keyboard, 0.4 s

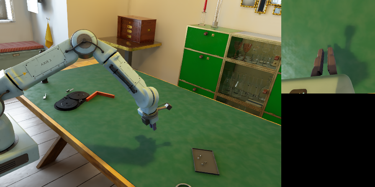R 109 573 880, 26 92 28, 61 6 -79, 11. Base. Camera 640, 3 42 91, 100 -8 0

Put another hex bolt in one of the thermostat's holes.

> d69 s56 i1 e6 l5
